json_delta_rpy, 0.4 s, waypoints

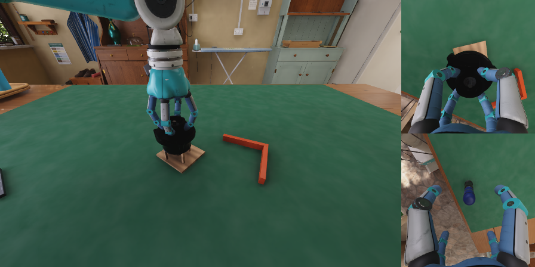R 276 -461 299, 0 0 -100, 40 -92 0, 120, tips 0 -67 123, 67 0 123, 0 67 123, -66 0 123. L 453 40 106, 0 0 -100, 99 -16 0, 40, tips 0 30 122, 26 0 123, 0 -23 122, -26 0 123. Base. Head -3 35. Camera 165 -5 282, 82 -5 -58, -6 -100 0

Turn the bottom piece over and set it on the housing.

{"right": {"position": {"x": -0.5, "y": -0.1, "z": 0.1}, "thumb": {"thumb_x": 0.0, "thumb_y": -0.6, "thumb_z": 0.1}, "index": {"index_x": 0.3, "index_y": 0.0, "index_z": -0.1}, "middle": {"middle_x": 0.0, "middle_y": 0.1, "middle_z": 0.5}, "ring": {"ring_x": -0.8, "ring_y": 0.0, "ring_z": -0.2}}, "left": {"position": {"x": 0.1, "y": -0.2, "z": -0.2}, "rotation": {"roll": -0.1, "pitch": 0.0, "yaw": 0.0}, "grip": 0.49, "thumb": {"thumb_x": 0.0, "thumb_y": 9.3, "thumb_z": 1.3}, "index": {"index_x": 11.7, "index_y": 0.0, "index_z": 0.2}, "middle": {"middle_x": 0.0, "middle_y": -14.1, "middle_z": 1.1}, "ring": {"ring_x": -11.1, "ring_y": 0.0, "ring_z": 0.3}}, "head": {"pan": 0.1, "tilt": 0.0}}
